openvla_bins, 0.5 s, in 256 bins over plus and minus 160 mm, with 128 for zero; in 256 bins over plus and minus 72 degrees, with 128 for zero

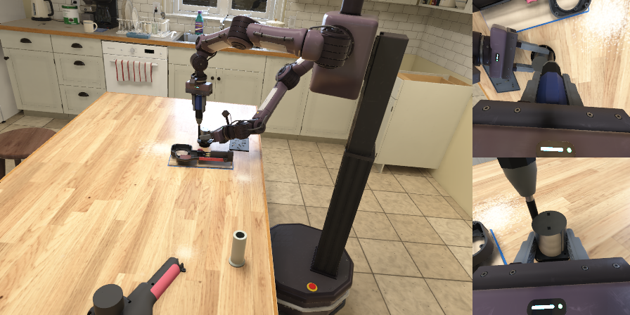R -145 -103 1556, -82 7 57, 51 -38 78, 45. L -168 -222 1483, -5 87 49, -96 -19 23, 32. Base. Camera 725, 9 -87 -48

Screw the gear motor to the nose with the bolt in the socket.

128 128 129 128 128 128 80 128 128 129 128 128 128 0 128 128 128
